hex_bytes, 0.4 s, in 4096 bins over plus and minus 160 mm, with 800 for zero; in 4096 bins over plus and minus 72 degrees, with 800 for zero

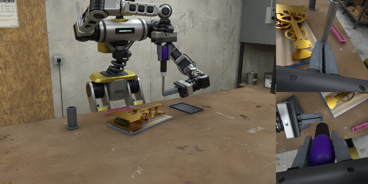R 119 185 1322, 1 100 -1, -89 0 -46, 35. L 129 357 1329, -93 21 -30, -30 0 95, 2. Base. Camera 450, 0 25 97, 100 1 0

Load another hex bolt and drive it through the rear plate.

7FC7FA85F800800800FFF7FE7FF8088018927FEF4A800800800
